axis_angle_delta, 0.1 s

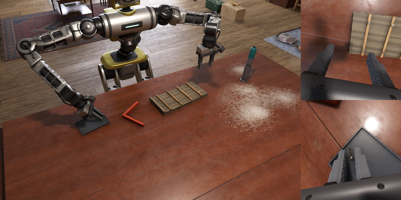R 335 -289 20, 16 56 -81, 90 -42 -12, 15. L 359 320 175, 0 0 -100, 0 -100 0, 60. Base. Camera 1241 -427 880, -69 32 -65, 43 90 -1

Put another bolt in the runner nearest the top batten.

right position: 0.0 0.0 -0.1; rotation: -0.02 0.99 -0.13 0.1; gripper: 1.5
left position: 0.0 0.0 0.0
base: 0.0 0.0 0.0
